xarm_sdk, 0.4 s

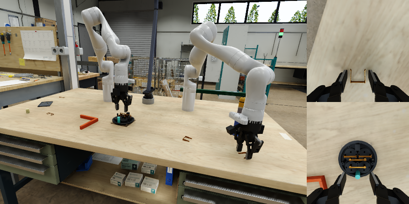R 444 -28 97, 0 -1 -100, 22 97 -1, 55. L 589 597 28, 1 -1 -100, -90 -43 0, 50. Camera 1278 377 410, -93 -24 -29, -26 96 3
right.set_servo_cartesian([444.1, -28.1, 96.8, -179.5, 0.4, 167.0])
right.set_gripper_position(544)
left.set_servo_cartesian([589.2, 596.8, 28.0, -179.9, -0.5, -64.7])
left.set_gripper_position(493)

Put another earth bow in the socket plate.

right.set_servo_cartesian([444.8, -29.4, 113.8, -179.3, 0.3, 167.0])
left.set_servo_cartesian([589.7, 596.5, 23.6, -179.9, -0.5, -64.7])
left.set_gripper_position(0)
